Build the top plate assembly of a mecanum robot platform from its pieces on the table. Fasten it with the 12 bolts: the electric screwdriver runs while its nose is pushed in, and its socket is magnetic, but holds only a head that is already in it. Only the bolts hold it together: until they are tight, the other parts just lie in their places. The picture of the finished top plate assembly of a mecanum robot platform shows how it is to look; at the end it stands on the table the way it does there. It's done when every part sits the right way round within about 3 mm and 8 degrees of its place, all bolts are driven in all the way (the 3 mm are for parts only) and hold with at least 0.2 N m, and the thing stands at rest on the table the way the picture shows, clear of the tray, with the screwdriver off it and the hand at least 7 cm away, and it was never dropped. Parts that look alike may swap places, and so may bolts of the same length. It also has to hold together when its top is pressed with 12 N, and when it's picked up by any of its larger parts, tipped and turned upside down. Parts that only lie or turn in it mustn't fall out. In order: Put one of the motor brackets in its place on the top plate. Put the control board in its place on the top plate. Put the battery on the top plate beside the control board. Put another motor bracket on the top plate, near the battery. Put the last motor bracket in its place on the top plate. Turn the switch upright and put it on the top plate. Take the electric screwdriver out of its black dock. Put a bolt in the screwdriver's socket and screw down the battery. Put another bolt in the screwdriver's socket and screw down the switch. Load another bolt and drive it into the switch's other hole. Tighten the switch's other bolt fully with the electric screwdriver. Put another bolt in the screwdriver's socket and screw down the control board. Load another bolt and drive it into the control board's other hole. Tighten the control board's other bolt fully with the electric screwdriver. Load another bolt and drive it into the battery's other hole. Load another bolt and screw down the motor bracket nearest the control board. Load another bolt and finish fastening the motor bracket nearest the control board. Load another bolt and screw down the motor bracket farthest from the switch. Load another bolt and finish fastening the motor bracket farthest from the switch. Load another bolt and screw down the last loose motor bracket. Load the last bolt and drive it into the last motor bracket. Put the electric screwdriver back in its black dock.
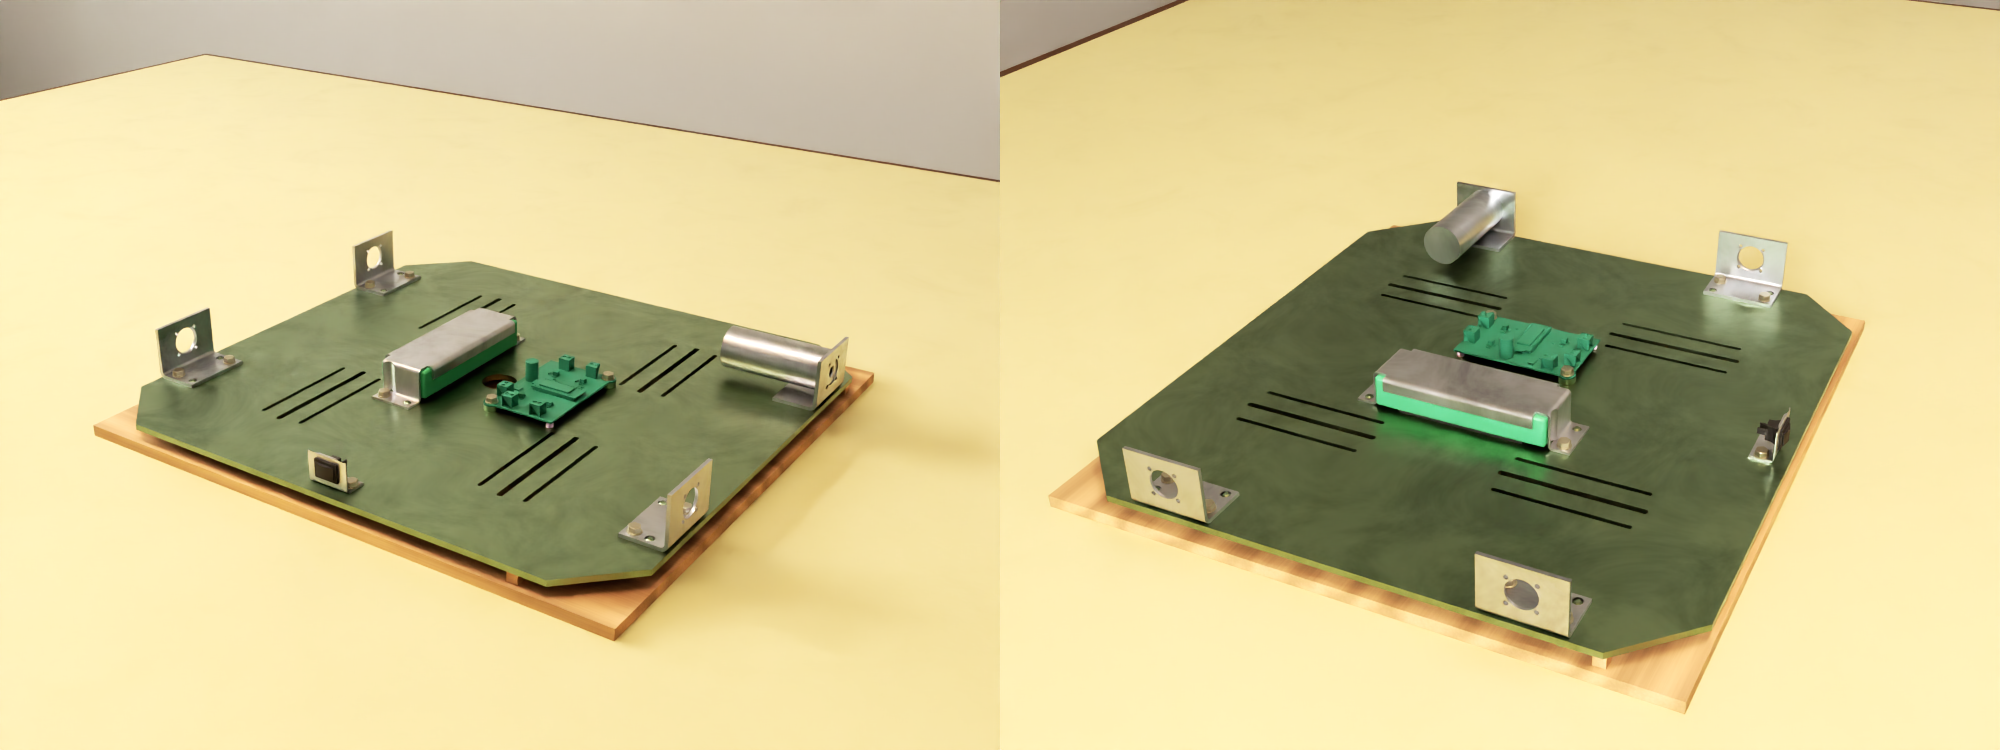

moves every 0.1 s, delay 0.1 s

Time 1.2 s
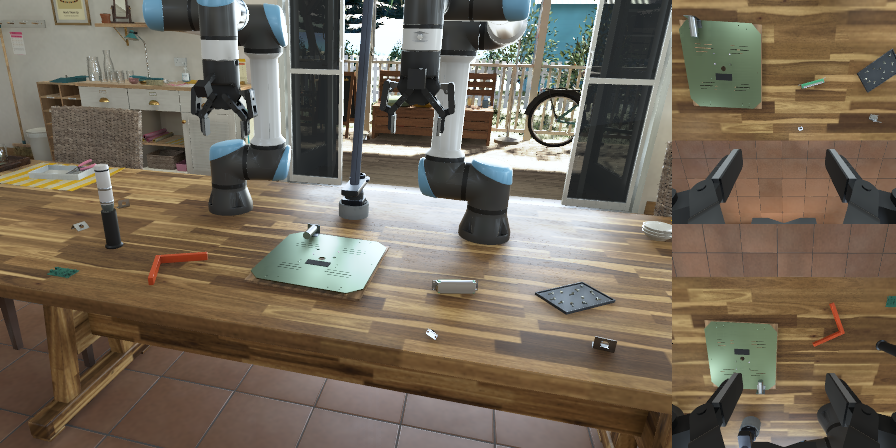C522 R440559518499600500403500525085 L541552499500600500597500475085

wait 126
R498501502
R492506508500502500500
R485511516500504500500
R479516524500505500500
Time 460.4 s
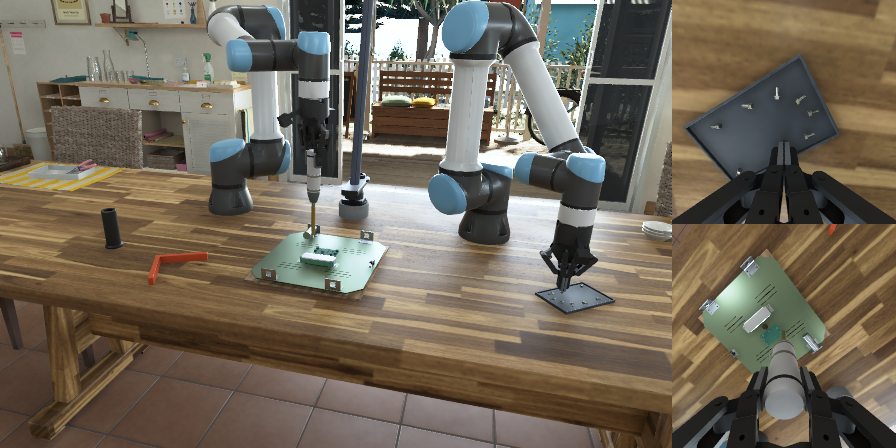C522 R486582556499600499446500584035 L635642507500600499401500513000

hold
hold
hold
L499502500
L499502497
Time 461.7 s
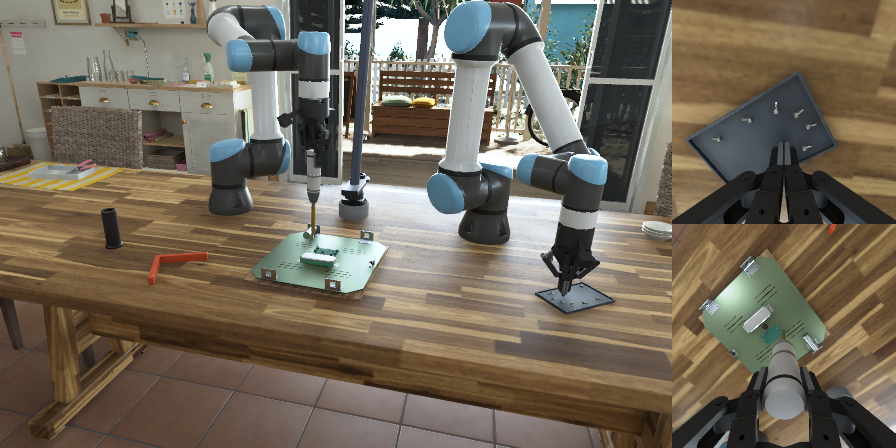C522 R486582556499600499446500584035 L634642503500600499401500513000

L500501499
L500500500
L500498500500500500514
L501493501500500500504
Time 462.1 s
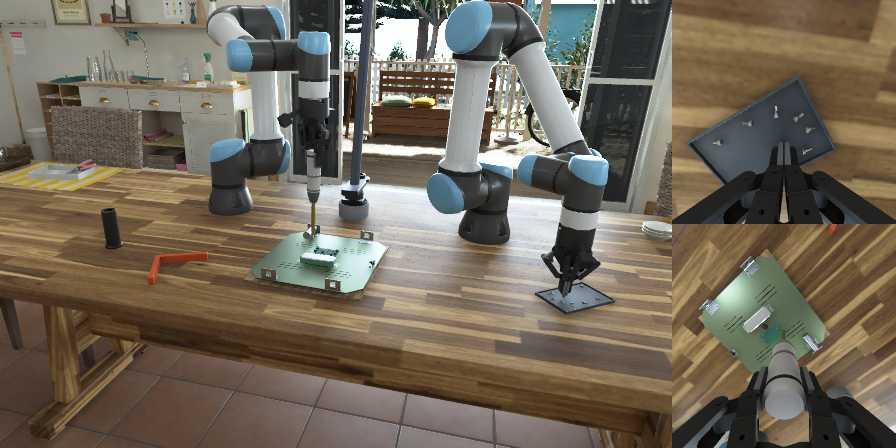C522 R486582556499600499446500584035 L634642502500600499401500513000

L501489503500501500500
L501491505500503500500
L502494507501504500500
L502496506501503500500
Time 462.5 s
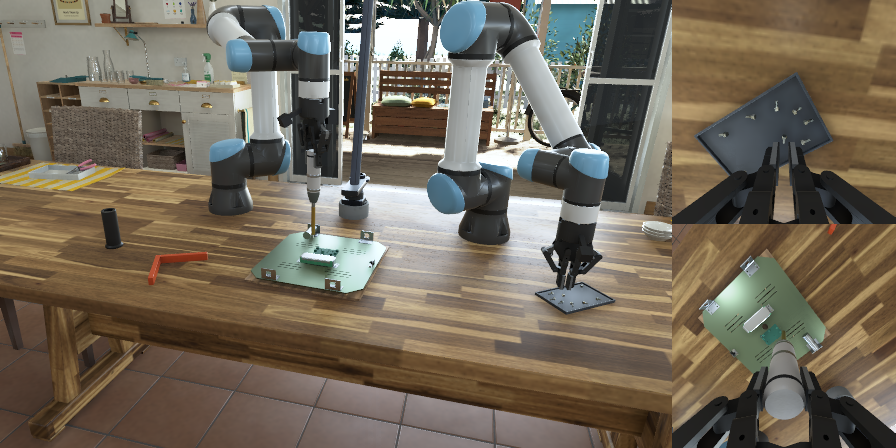C522 R486582556499600499446500584035 L634639503500600499401500515010

L501497504500502500500
L501499503
hold
L500500501
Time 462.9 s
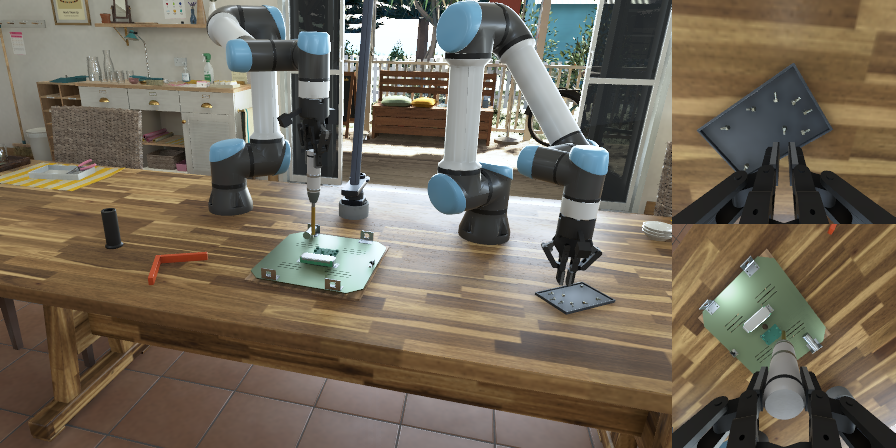C522 R486582556499600499446500584035 L635638505500600500402500518010

hold
hold
hold
hold
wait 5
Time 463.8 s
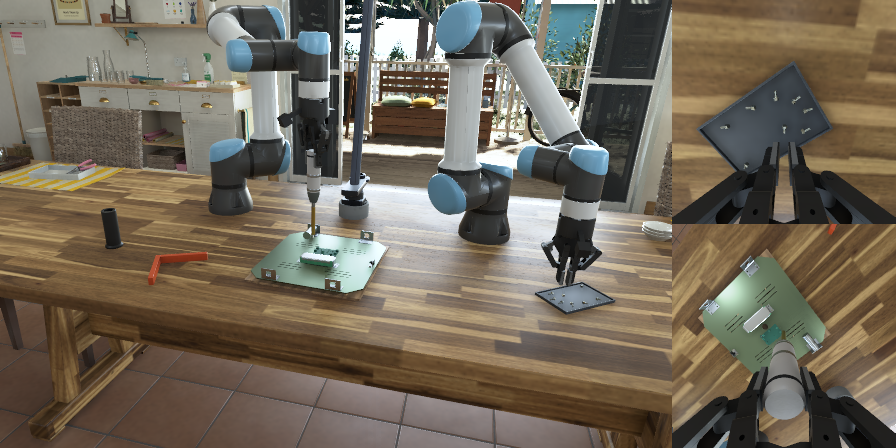C522 R486582556499600499446500584035 L635638506500600500402500518010

hold
hold
hold
hold
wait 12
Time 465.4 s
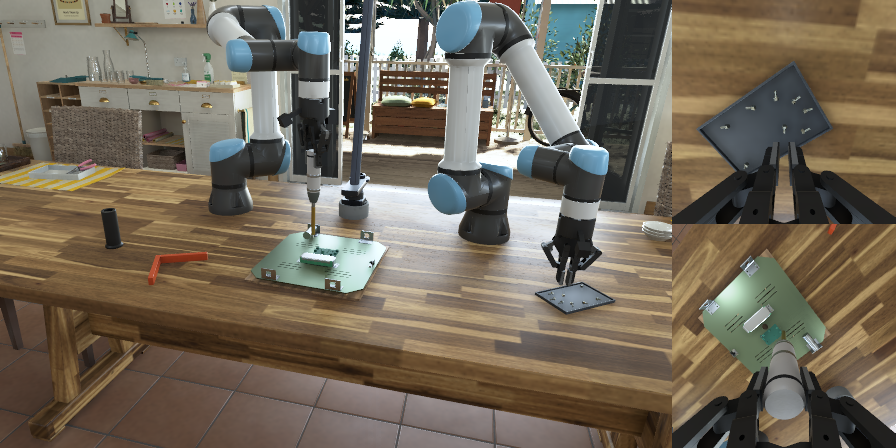C522 R486582556499600499446500584035 L635638506500600500402500518010

hold
hold
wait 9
R501499500 L500500500500501500503
R504503501 L500504499500502500503
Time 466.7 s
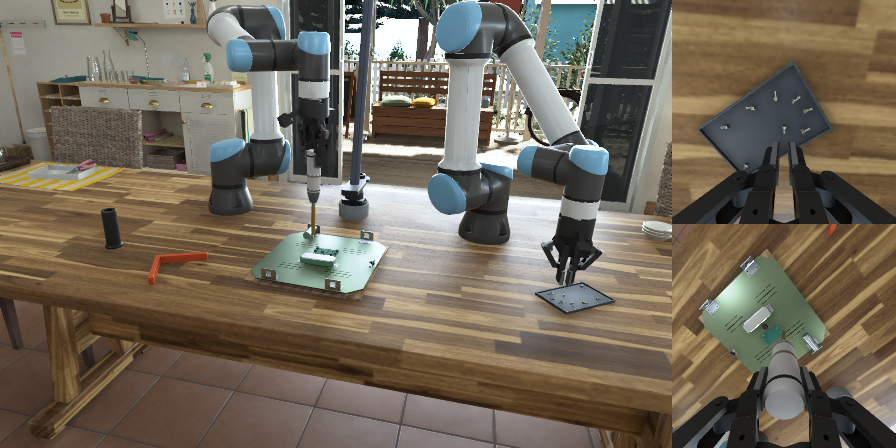C522 R486582556499600499446500584035 L635638506500600500402500518010

R509507504 L500511498500504500503
R509511504 L500513498500504500503
R505511502 L500509499500502500503
R502510501 L500506499500501500497
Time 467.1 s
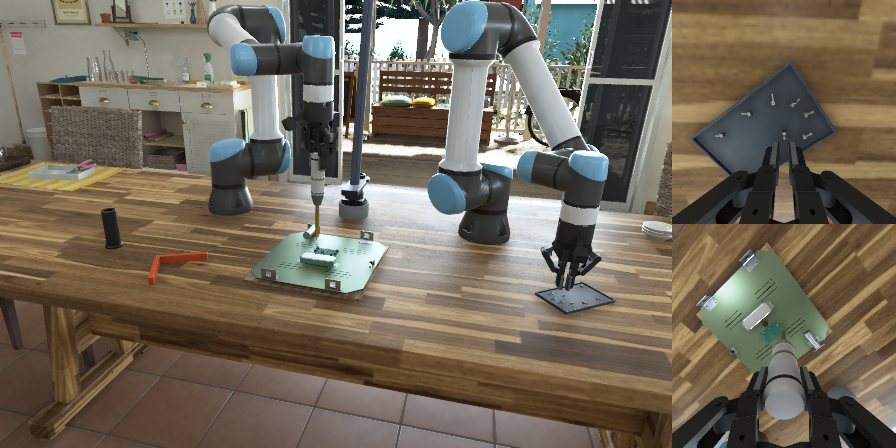C522 R489585558499600499446500584035 L635641505500600500403500523011

R501507500 L499505498
R500506500 L499504499
R500504500 L500504500
R500503500 L500503500
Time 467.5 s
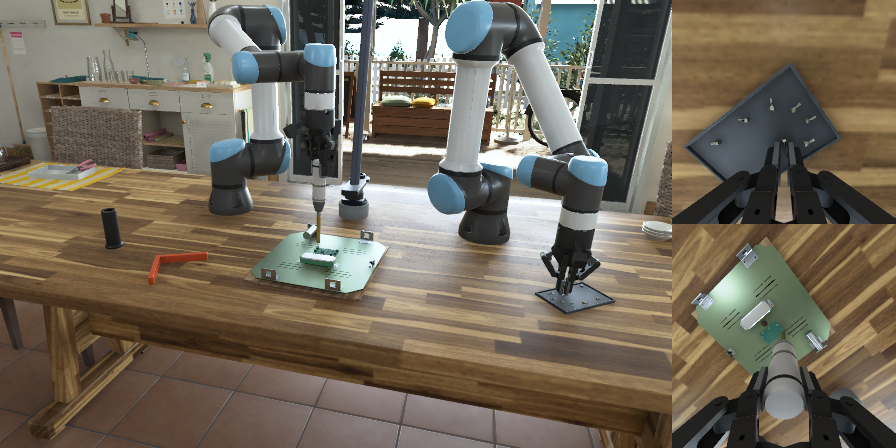C522 R490590558499600499446500584035 L635643505500600500403500524006

R500502500
R500502500
R500501499
hold
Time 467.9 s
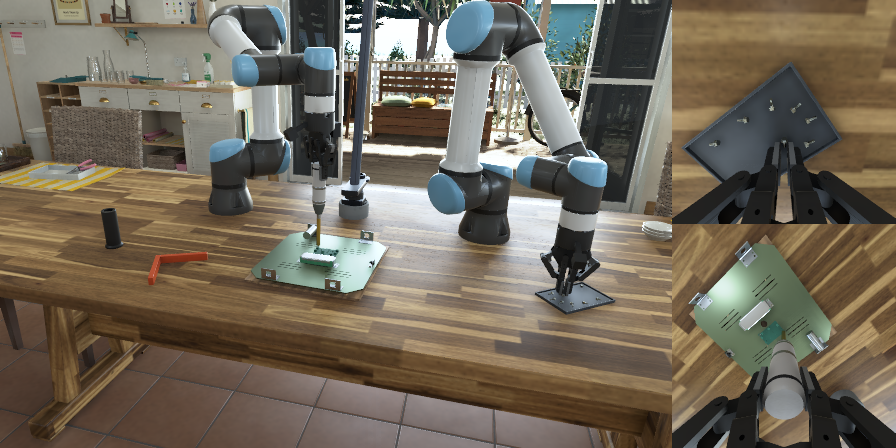C522 R490591558499600499446500584035 L635644505500600500403500524006

hold
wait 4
R500500500
R500501501
R500502501
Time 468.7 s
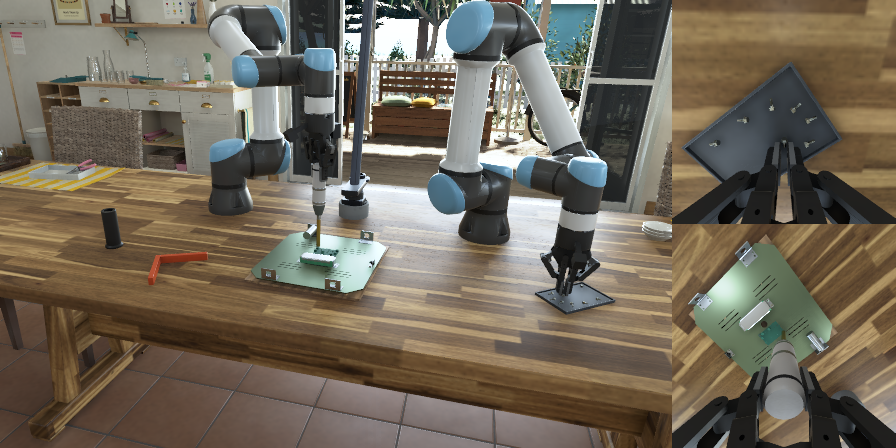C522 R490592558499600499446500584035 L635644505500600500403500524006

R500502500
R500504500
R499505501
R499505501
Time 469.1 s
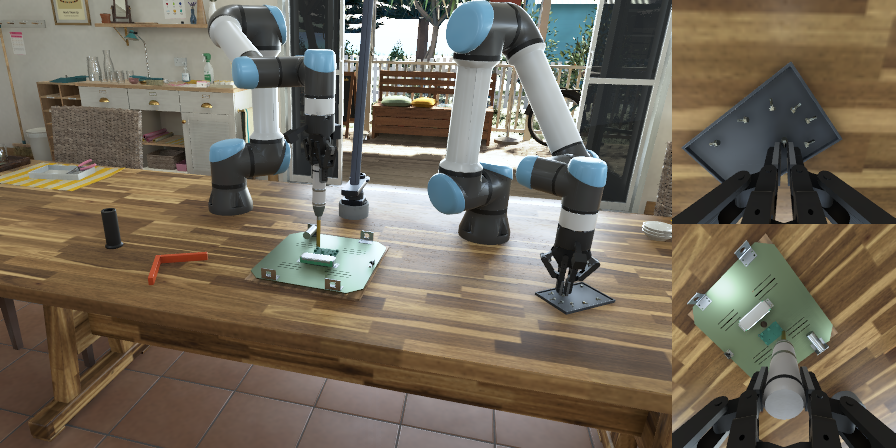C522 R490592558499600499446500584035 L635644505500600500403500524006

R499504500
hold
R500504500
R501503501
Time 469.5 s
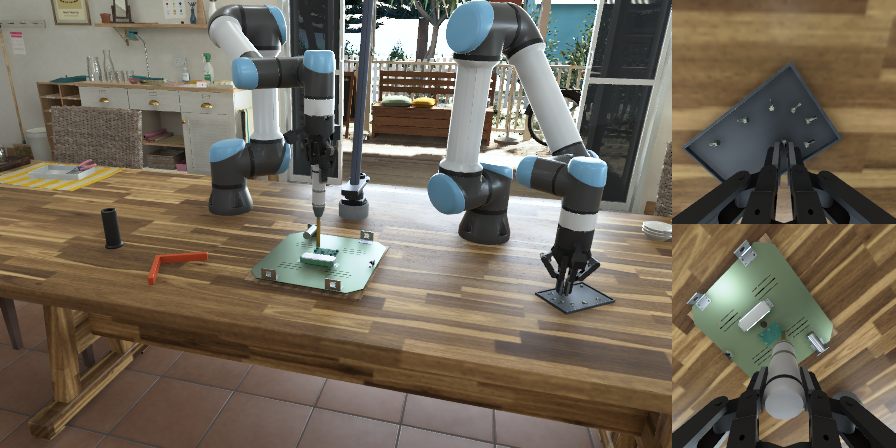C522 R490593558499600499446500584035 L635644505500600500403500524006

hold
R500503502
hold
R499503501
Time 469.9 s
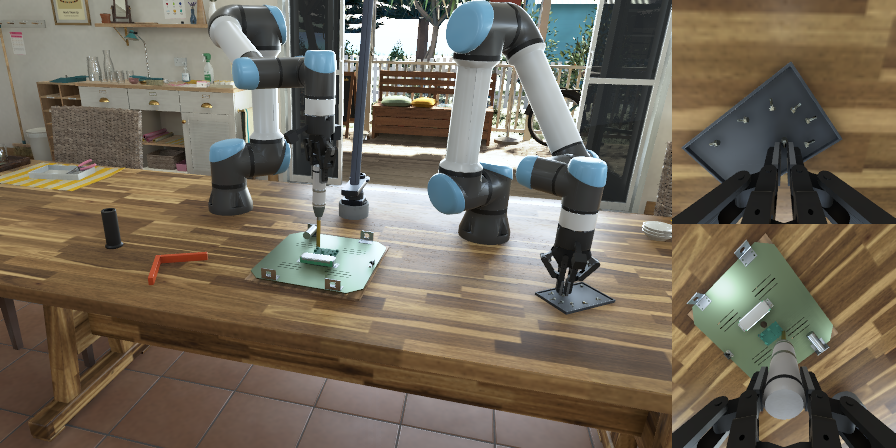C522 R490593558499600499446500584035 L635644505500600500403500524006

hold
R499502500
R500500500
R501499500
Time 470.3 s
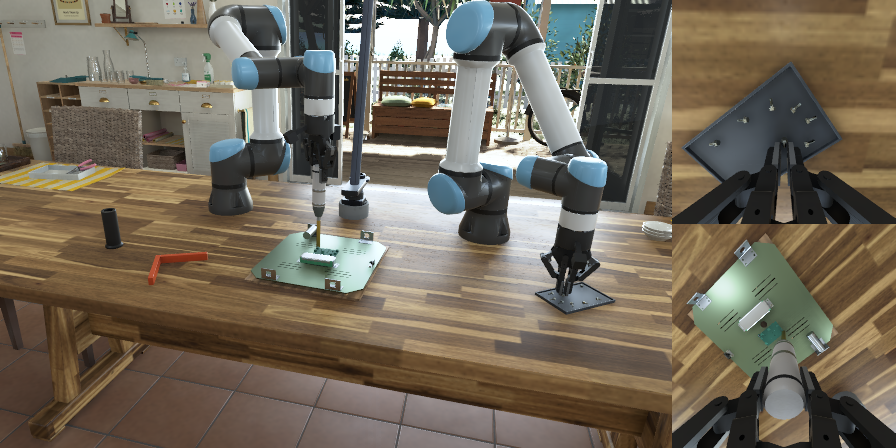C522 R490592558499600499446500584035 L635644505500600500403500524006

hold
R500500500
hold
hold
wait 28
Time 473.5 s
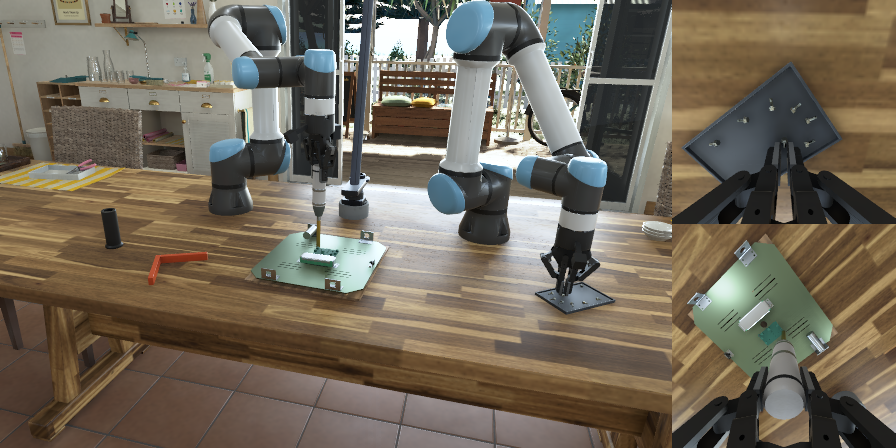C522 R490592558499600499446500584035 L635644505500600500403500524006

hold
hold
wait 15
R500498500
R500493500
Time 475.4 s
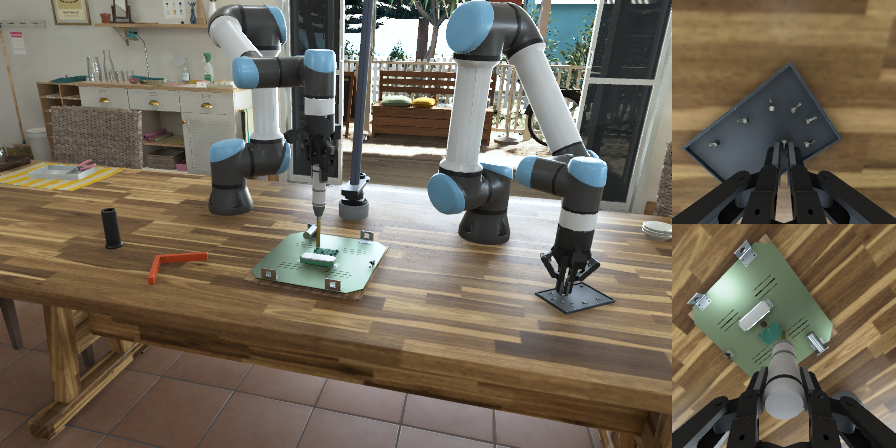C522 R490592558499600499446500584035 L635644505500600500403500524006

R500486500 L500501500500500500495
R500479500
R500479499
R500481499
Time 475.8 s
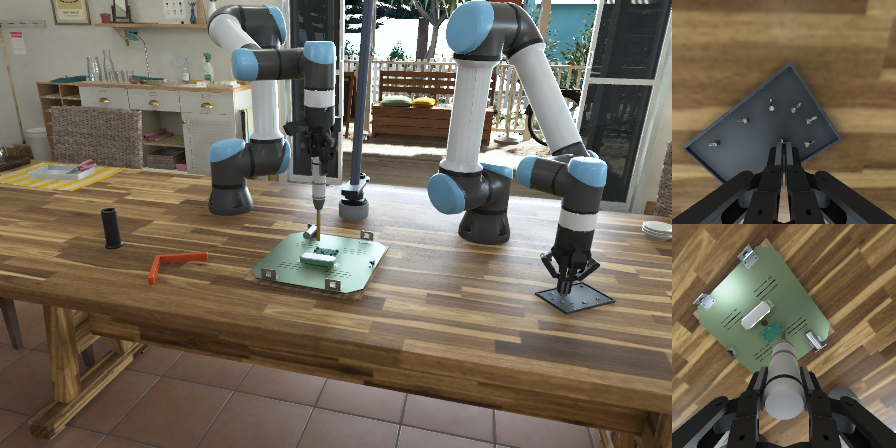C522 R490586558499600499446500584035 L635644505500600500403500524001

R500486500
hold
L500500500
L499498500
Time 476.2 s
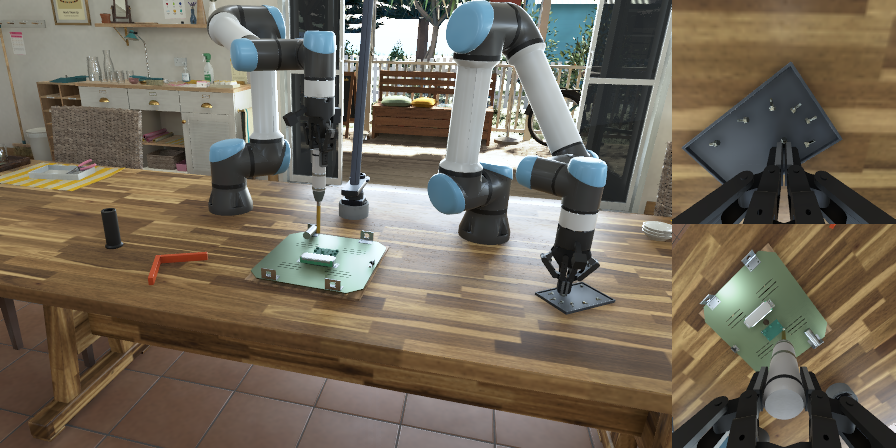C522 R490582558499600499446500584035 L635644505500600500403500524001

L499495500
L500494499
L500495500
hold
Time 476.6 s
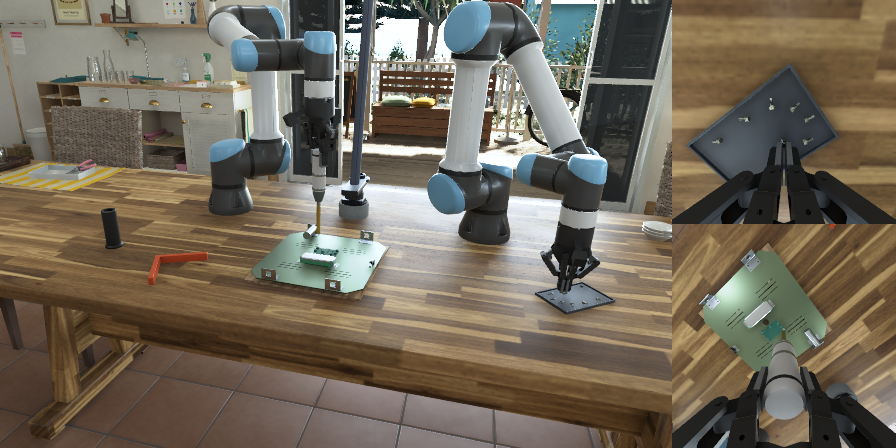C522 R490582558499600499446500584035 L635642504500600500403500524001

L500499500
hold
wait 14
R502498499 L500498500
R510496495 L499490500500501501500
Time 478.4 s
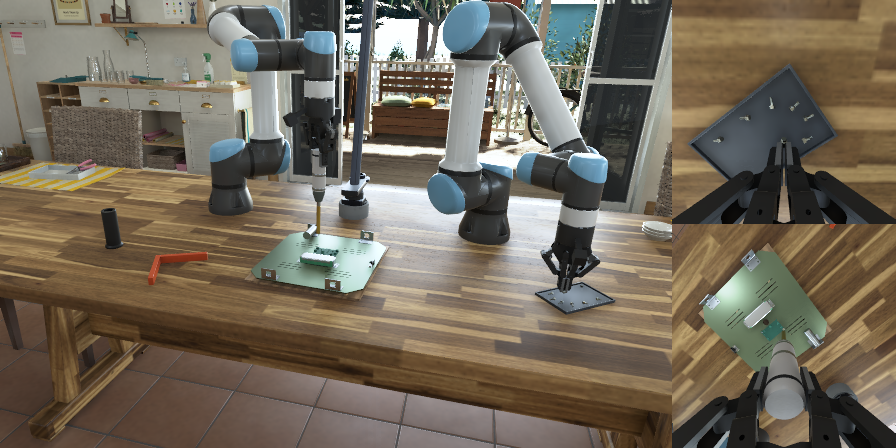C522 R490582558499600499446500584035 L634642505500600500403500524001

R520494491 L496484501501503502500
R531491487 L490487504502508506500
R538489484 L485494506503512509500
R544487482 L483497506504514511500
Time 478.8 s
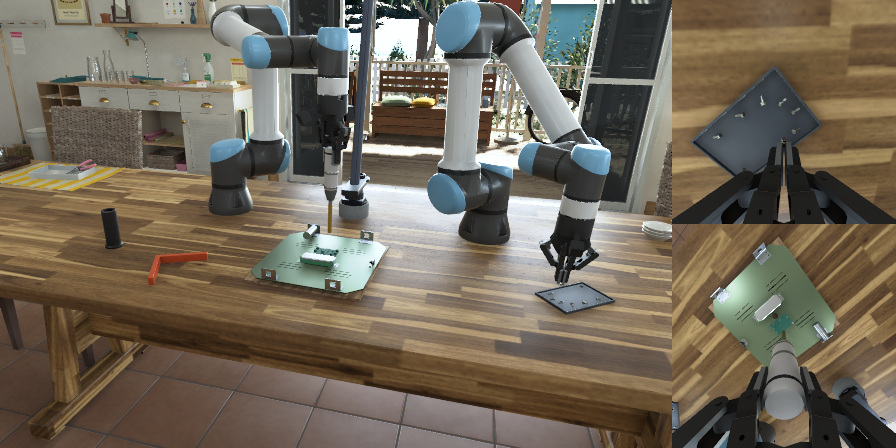C522 R500579553498600499446500584035 L631637506494600502405494532001

R544488482 L482499506504514511500
R544488481 L481499507503515512500
R544489481500499499500 L481498507502515512500
R543488481 L481498506502514513500
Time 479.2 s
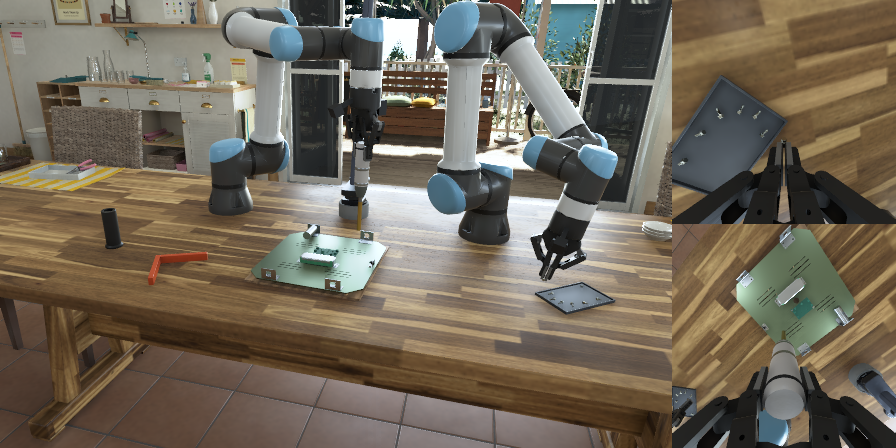C522 R519574545498600500446499584035 L623636509480598509417478551001

R542488481 L480498505502514513500
R541488482 L479498505501514513500
R541489482 L479498506501513514500
R537490484 L479498506500513514500
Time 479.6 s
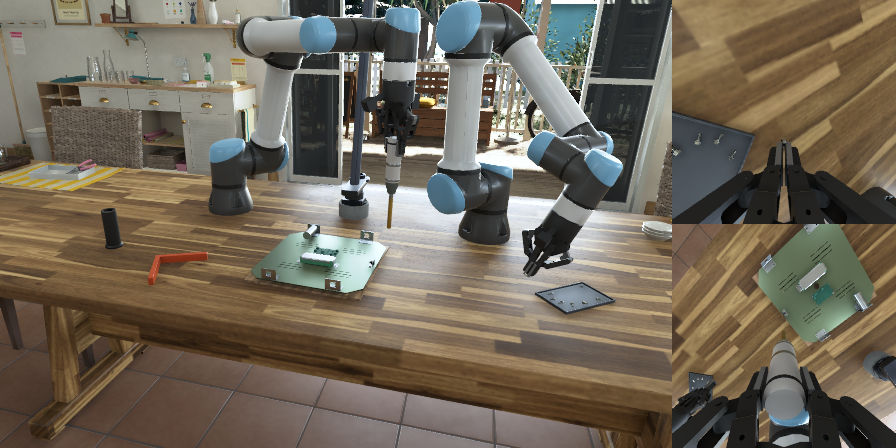C522 R538569538499600500445500584035 L615635511465592516434464566001

R532493486 L480498506500513514500
R520501491500499499500 L480499507500512514500
R510508495 L480499507499511515500
R504508498 L480498507498511516500
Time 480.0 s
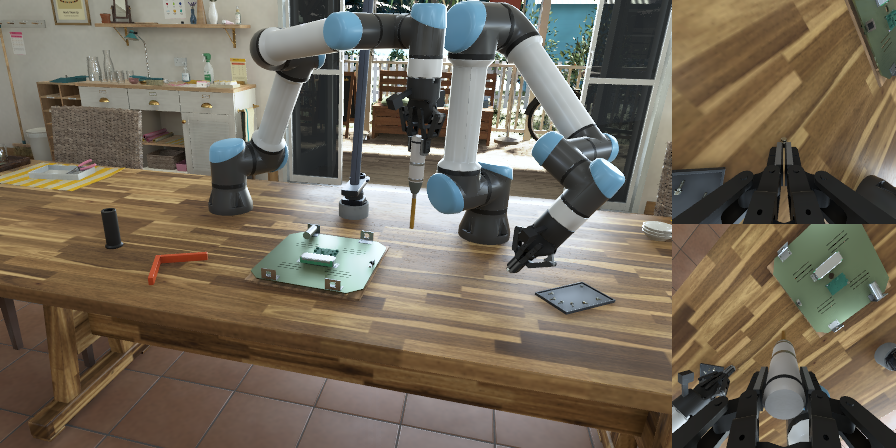C522 R549568533499600500445500583035 L606634514451584524457453577001

R501505500 L480497508498511516500
R499503500 L478497508497510515500
R499502500 L477497507497509515500
R500500500 L477497508497509516500
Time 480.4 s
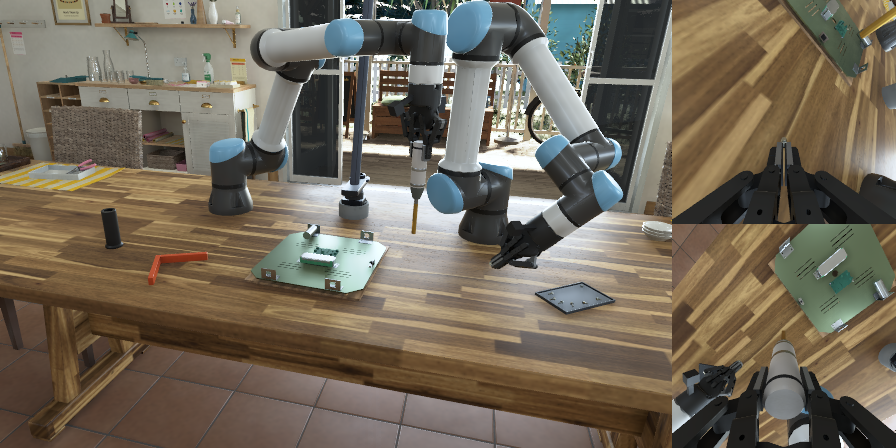C522 R550571533499600500445500583035 L597633517438573529481449584001

L478497508496508517500
L478497508495507517500
L477497507495507517500
L476497507495506517500
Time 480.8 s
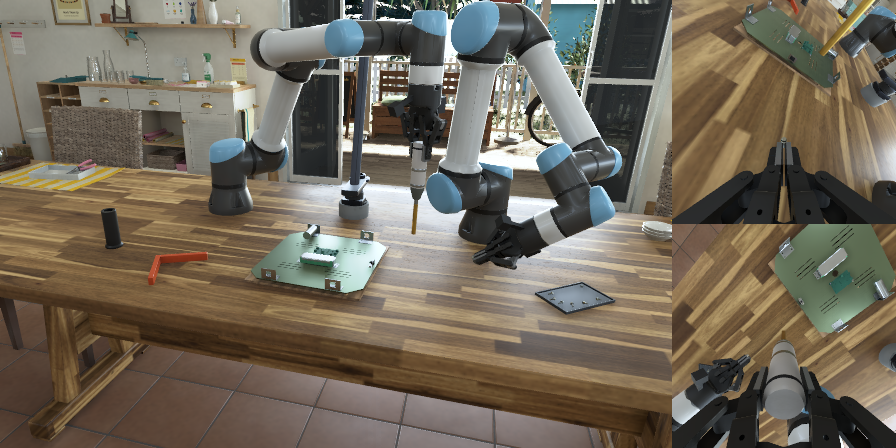C522 R550571533499600500445500583035 L587631520426558533503453588001

L476497508495505517500
L476496508494504517500
L475496508493503517500
L474497509493502517500
